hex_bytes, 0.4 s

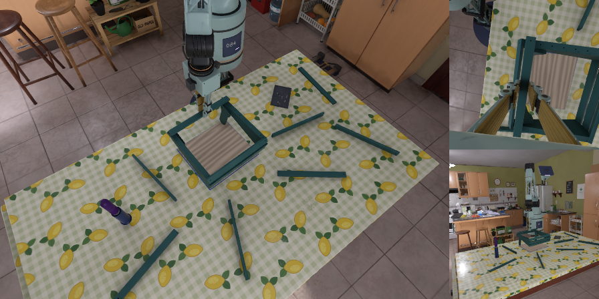R -87 843 681, -4 100 4, 62 5 -78, 25. Base. Camera 1050, 0 87 50, 100 0 0

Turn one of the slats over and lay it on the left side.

80580181F800800800FFB800800800
